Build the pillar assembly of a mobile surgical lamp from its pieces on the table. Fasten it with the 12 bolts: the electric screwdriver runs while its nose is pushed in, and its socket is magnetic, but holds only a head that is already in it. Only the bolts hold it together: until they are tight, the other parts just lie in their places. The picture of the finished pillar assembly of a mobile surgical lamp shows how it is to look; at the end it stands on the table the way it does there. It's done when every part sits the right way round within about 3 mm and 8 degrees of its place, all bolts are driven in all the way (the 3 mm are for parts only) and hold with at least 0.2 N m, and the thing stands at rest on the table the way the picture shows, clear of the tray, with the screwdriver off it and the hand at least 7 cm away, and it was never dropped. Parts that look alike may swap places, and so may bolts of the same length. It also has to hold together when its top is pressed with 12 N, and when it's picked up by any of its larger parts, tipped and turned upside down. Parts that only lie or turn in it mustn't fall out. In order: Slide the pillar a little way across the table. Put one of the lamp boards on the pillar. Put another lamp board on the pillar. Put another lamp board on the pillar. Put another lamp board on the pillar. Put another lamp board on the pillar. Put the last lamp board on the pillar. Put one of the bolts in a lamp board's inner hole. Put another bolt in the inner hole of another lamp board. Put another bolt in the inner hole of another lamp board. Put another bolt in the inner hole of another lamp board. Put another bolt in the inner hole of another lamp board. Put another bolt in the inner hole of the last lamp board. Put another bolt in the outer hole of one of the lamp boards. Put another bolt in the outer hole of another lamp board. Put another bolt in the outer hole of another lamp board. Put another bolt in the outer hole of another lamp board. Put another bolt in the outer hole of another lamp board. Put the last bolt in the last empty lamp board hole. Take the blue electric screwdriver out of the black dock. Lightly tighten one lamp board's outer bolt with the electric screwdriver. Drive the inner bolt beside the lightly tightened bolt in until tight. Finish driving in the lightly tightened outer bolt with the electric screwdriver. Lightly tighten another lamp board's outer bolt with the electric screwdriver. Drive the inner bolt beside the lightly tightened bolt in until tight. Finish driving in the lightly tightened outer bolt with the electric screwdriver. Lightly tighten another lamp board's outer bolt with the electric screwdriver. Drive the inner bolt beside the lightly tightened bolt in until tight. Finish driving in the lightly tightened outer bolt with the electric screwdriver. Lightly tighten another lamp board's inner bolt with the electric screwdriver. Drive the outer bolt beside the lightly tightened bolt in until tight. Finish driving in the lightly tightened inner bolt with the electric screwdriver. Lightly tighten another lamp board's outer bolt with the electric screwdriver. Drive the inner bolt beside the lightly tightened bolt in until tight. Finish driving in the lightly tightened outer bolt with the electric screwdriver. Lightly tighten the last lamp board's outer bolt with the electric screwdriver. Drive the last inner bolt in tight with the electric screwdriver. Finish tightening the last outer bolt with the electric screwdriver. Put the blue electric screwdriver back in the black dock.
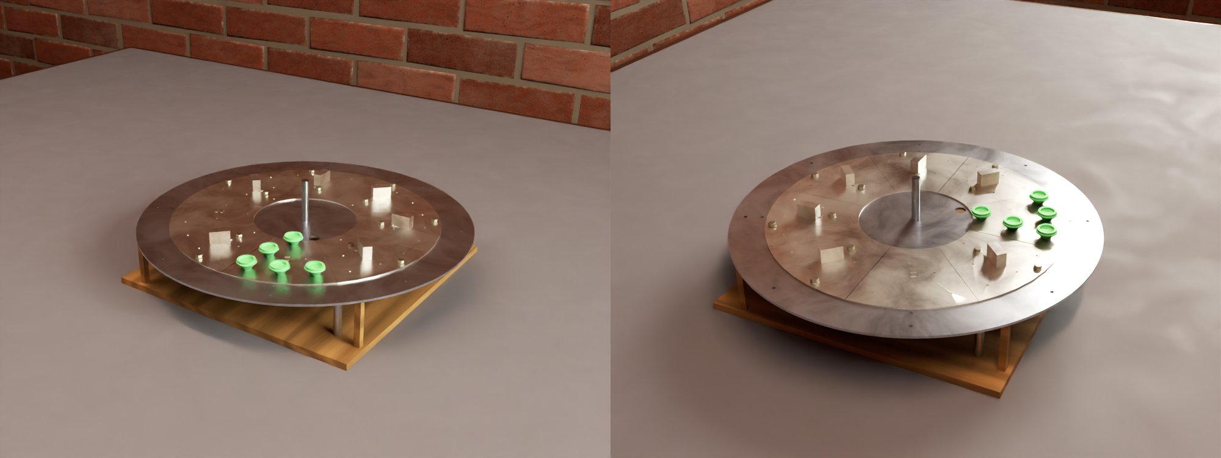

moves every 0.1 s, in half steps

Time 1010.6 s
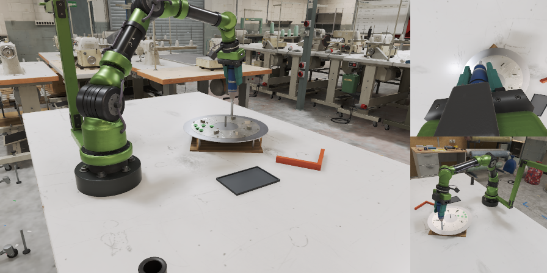C520 R531550542517596521578500438037e462486479

hold
hold
hold
hold
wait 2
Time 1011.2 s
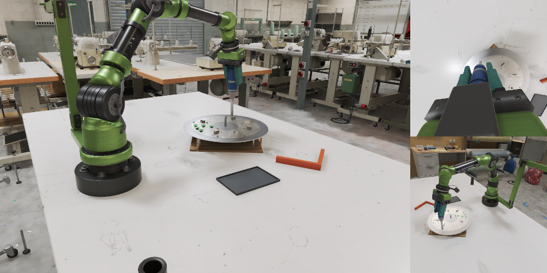C520 R531550542517596521578500438037e462486479

hold
hold
hold
hold
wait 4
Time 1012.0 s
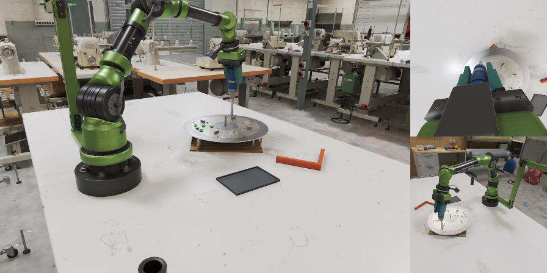C520 R531550542517596521578500438037e462486479

hold
hold
hold
hold
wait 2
